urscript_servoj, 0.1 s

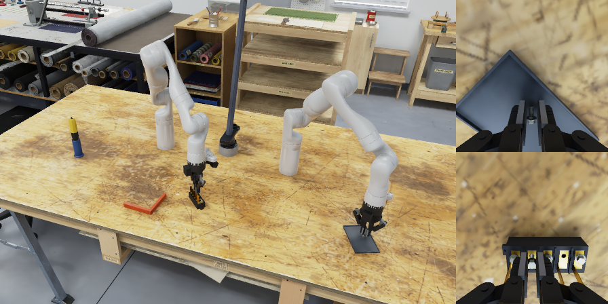R joints 25 45 -27 96 26 46 72, 423 -5 64, 0 0 -100, 70 72 0, 8. L joints -32 48 24 94 -25 44 -91, 411 701 33, 0 0 -100, 37 93 0, 11. Camera 1671 512 1078, -81 -25 -53, -31 95 3
servoj([0.4324, 0.7773, -0.4755, 1.6713, 0.4580, 0.8100, 1.2555]) # right
rq_move(231) # right
servoj([-0.5549, 0.8304, 0.4240, 1.6320, -0.4441, 0.7744, -1.5858]) # left
rq_move(222) # left

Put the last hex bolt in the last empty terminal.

servoj([0.4329, 0.7787, -0.4744, 1.6728, 0.4592, 0.8071, 1.2544]) # right
rq_move(234) # right
servoj([-0.5576, 0.8355, 0.4221, 1.6325, -0.4473, 0.7691, -1.5850]) # left
